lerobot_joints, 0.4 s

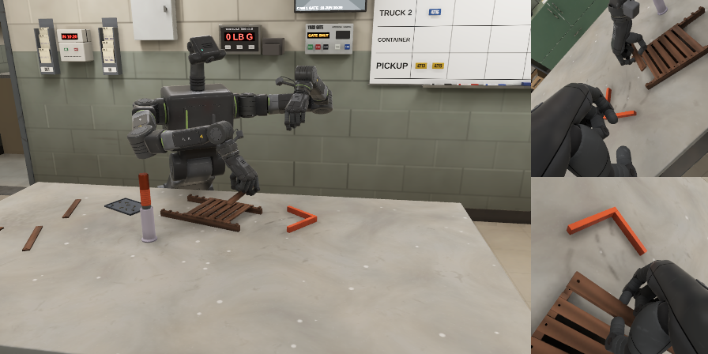R joints 90 13 -70 66 71 -76 9, 622 -2 88, -16 -10 -98, 74 65 -19, 7, tips 17 31 106, 18 62 108, 7 45 63, -10 43 56, -22 42 51. L joints 103 66 -64 110 101 -79 1, 469 252 253, 0 0 -100, -71 71 0, 18, tips 17 -24 107, 17 -70 107, 6 -44 74, -10 -40 66, -21 -39 59. Torso joints 180. Base. Camera 1980 -471 618, -88 36 -31, 38 93 -1
{"right_j1.pos": 90.0, "right_j2.pos": 12.9, "right_j3.pos": -70.4, "right_j4.pos": 66.2, "right_j5.pos": 71.4, "right_j6.pos": -75.7, "right_j7.pos": 9.4, "right_grip.pos": 7, "right_thumb_x.pos": 16.9, "right_thumb_y.pos": 31.3, "right_thumb_z.pos": 106.0, "right_index_x.pos": 17.8, "right_index_y.pos": 61.9, "right_index_z.pos": 107.8, "right_middle_x.pos": 6.7, "right_middle_y.pos": 45.0, "right_middle_z.pos": 62.7, "right_ring_x.pos": -10.3, "right_ring_y.pos": 42.5, "right_ring_z.pos": 56.0, "right_little_x.pos": -21.7, "right_little_y.pos": 41.8, "right_little_z.pos": 51.2, "left_j1.pos": 103.4, "left_j2.pos": 66.4, "left_j3.pos": -64.4, "left_j4.pos": 109.8, "left_j5.pos": 101.1, "left_j6.pos": -79.5, "left_j7.pos": 1.4, "left_grip.pos": 19, "left_thumb_x.pos": 16.6, "left_thumb_y.pos": -23.7, "left_thumb_z.pos": 106.7, "left_index_x.pos": 16.9, "left_index_y.pos": -70.1, "left_index_z.pos": 107.3, "left_middle_x.pos": 6.4, "left_middle_y.pos": -43.8, "left_middle_z.pos": 73.8, "left_ring_x.pos": -10.3, "left_ring_y.pos": -40.2, "left_ring_z.pos": 65.7, "left_little_x.pos": -21.5, "left_little_y.pos": -38.9, "left_little_z.pos": 59.4, "t1.pos": 180.1, "forward.pos": 0.0, "left.pos": 0.0, "turn_left.pos": 0.0}

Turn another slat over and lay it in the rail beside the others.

{"right_j1.pos": 87.9, "right_j2.pos": 12.5, "right_j3.pos": -72.0, "right_j4.pos": 66.3, "right_j5.pos": 68.2, "right_j6.pos": -73.1, "right_j7.pos": 9.8, "right_grip.pos": 0, "right_thumb_x.pos": 17.4, "right_thumb_y.pos": 34.3, "right_thumb_z.pos": 104.1, "right_index_x.pos": 18.9, "right_index_y.pos": 56.1, "right_index_z.pos": 105.5, "right_middle_x.pos": 6.7, "right_middle_y.pos": 45.0, "right_middle_z.pos": 62.6, "right_ring_x.pos": -10.1, "right_ring_y.pos": 42.2, "right_ring_z.pos": 56.1, "right_little_x.pos": -21.0, "right_little_y.pos": 40.9, "right_little_z.pos": 51.6, "left_j1.pos": 103.4, "left_j2.pos": 66.4, "left_j3.pos": -64.4, "left_j4.pos": 109.8, "left_j5.pos": 101.1, "left_j6.pos": -79.5, "left_j7.pos": 1.4, "left_grip.pos": 19, "left_thumb_x.pos": 16.7, "left_thumb_y.pos": -23.2, "left_thumb_z.pos": 106.7, "left_index_x.pos": 16.9, "left_index_y.pos": -69.7, "left_index_z.pos": 107.3, "left_middle_x.pos": 6.5, "left_middle_y.pos": -43.8, "left_middle_z.pos": 73.9, "left_ring_x.pos": -10.3, "left_ring_y.pos": -40.3, "left_ring_z.pos": 65.5, "left_little_x.pos": -21.3, "left_little_y.pos": -38.9, "left_little_z.pos": 59.4, "t1.pos": 180.1, "forward.pos": -0.1, "left.pos": -0.2, "turn_left.pos": 0.0}
